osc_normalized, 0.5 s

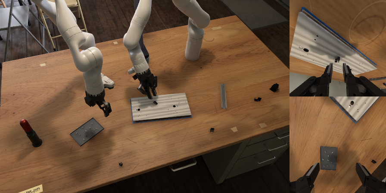R 430 -340 171, 0 0 -100, 87 50 0, 85. L 343 -52 77, 45 21 -86, -48 88 -3, 26. Camera 1155 -357 1109, -60 20 -77, 31 95 0

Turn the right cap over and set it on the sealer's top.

[0.000, 0.000, 0.000, 0.000, 0.000, 0.000, -1.00, -0.009, 0.000, -0.025, 0.124, -0.146, -0.243, 0.46]
